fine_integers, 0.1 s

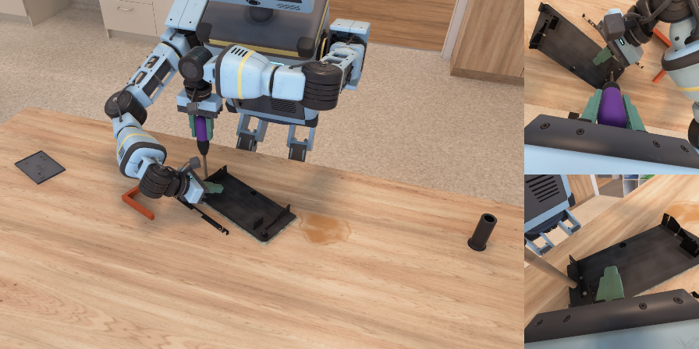R 442 -25 56, -65 55 -53, 64 77 0, 0. L 407 -76 216, 0 0 -100, 0 -100 0, 34. Base. Camera 1341 382 942, -73 -22 -65, -30 95 1
44233,-2459,5636,-7340,-20223,-4100,0,40720,-7627,21588,-31388,-34,-59,3429,0,0,0

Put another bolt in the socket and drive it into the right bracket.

44026,-6091,7736,-7332,-20217,-4077,0,40698,-7646,21660,-31384,-39,-61,2528,-5,2,0
